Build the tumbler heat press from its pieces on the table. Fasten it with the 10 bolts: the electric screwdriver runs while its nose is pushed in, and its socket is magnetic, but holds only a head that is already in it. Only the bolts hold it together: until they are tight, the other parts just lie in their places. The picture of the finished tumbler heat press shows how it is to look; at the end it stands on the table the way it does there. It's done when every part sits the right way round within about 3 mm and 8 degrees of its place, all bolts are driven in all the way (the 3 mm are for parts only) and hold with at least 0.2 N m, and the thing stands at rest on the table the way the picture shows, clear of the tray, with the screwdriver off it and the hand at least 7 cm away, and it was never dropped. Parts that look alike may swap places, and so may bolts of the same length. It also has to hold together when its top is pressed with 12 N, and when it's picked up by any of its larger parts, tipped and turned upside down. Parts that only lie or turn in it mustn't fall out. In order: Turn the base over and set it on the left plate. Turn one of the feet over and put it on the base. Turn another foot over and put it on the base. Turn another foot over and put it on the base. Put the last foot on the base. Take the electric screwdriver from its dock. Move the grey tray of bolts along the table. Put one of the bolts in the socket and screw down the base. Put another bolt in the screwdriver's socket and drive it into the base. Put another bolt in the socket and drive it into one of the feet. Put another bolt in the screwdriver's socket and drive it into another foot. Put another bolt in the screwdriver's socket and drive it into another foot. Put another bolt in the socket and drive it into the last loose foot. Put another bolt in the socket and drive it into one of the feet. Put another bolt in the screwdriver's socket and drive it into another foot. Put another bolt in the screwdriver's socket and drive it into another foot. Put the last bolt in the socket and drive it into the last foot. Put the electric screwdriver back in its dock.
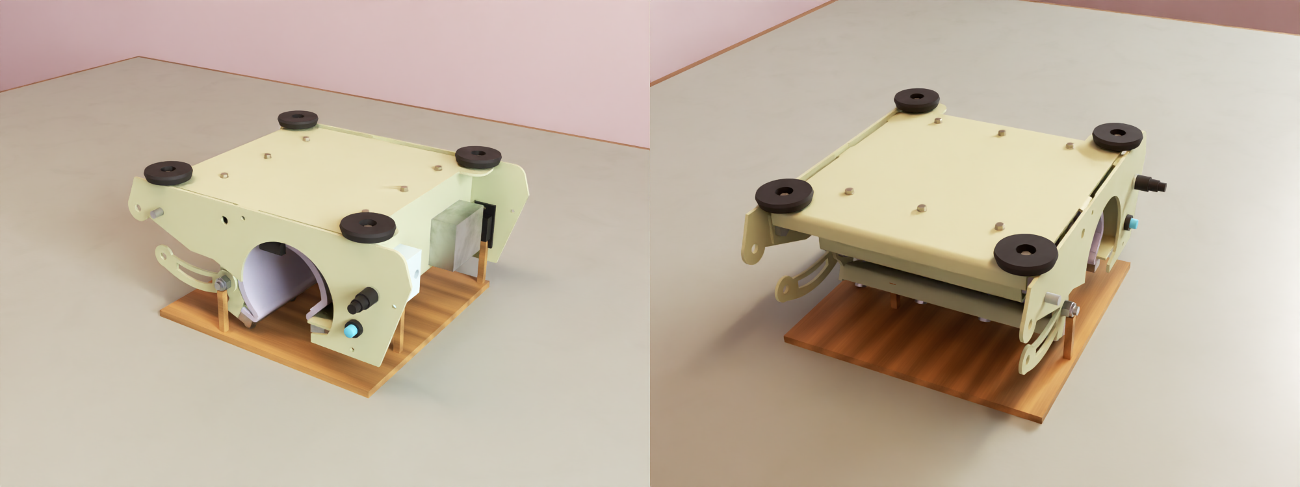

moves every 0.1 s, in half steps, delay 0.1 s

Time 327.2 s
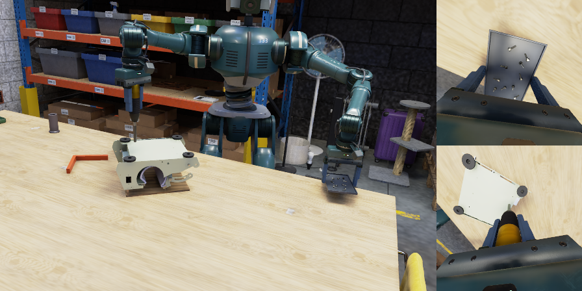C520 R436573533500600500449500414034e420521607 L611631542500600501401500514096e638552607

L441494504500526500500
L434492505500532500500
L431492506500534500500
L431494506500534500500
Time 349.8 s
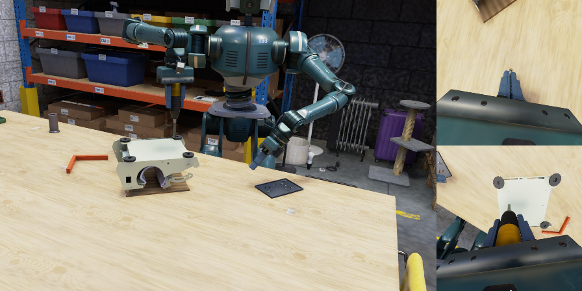C520 R473573550500600500410500457034e424516605 L532622549434575495527530591002e623568602

R596498541501544498500 L429460530526472557500
R591500538501542498500 L427460533528476556500
R580500532500538500500 L428460532530482553500
R561502526500530500500 L429464525527486547500
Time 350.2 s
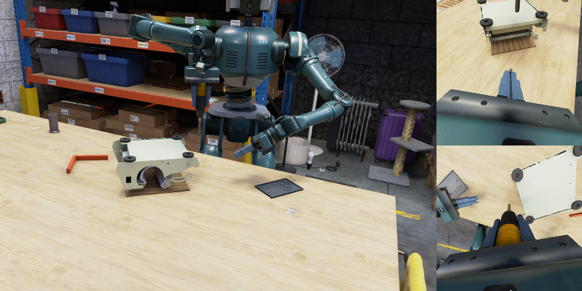C520 R490573557500600500401500484034e429514601 L519615555413549492502518598002e622576608

R539504517500520500500 L433470518521490537500
R519506508 L440482510514494524500
R504504502 L451492505507496513500
L464498503
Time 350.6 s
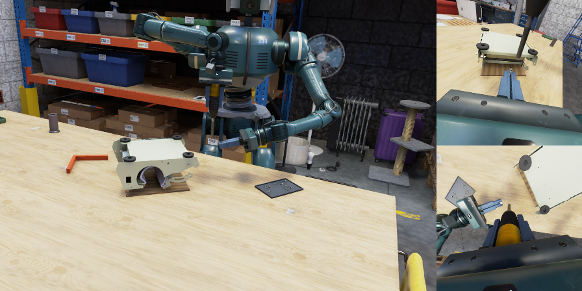C520 R500574561500600500400500499034e435513598 L503608559403524491491500600002e612587612

L479500500
L491500500
hold
hold
